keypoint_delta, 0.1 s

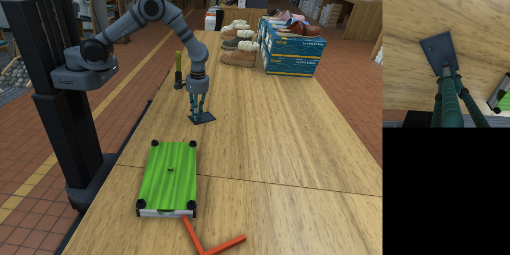R 34 586 943, 0 100 0, 77 0 -64, 19. Base. Camera 610, 1 57 82, 100 -2 0

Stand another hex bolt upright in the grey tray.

R500505499
